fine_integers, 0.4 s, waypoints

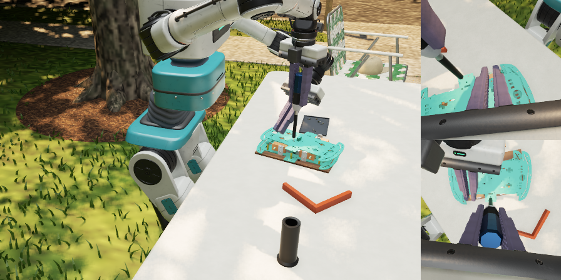R 392 -70 209, 0 1 -100, 84 -55 0, 28. L 343 -36 93, -39 -59 -71, -84 54 0, 9. Base. Camera 451 -1186 658, -25 85 -47, 96 27 -1
39227,-6996,20871,-27554,-14930,-140,2794,34282,-3647,9304,11536,-21153,4708,910,0,0,0

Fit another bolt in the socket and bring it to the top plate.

39174,-9498,21975,-28440,-13256,-106,1776,34272,-3644,9307,11536,-21155,4708,955,-4,-6,-4
